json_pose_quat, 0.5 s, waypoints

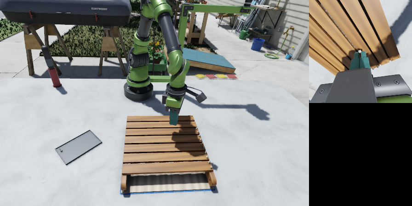R 366 138 113, 5 4 -100, -93 38 -3, 5. Camera 838 10 551, -80 8 -60, 7 100 5
{"arm": {"position": [0.366, 0.138, 0.113], "rotation": [0.031, -0.558, 0.829, 0.002], "gripper": 0.005}}

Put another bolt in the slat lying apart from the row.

{"arm": {"position": [0.313, 0.237, 0.105], "rotation": [-0.105, -0.600, 0.789, -0.079], "gripper": 0.000}}
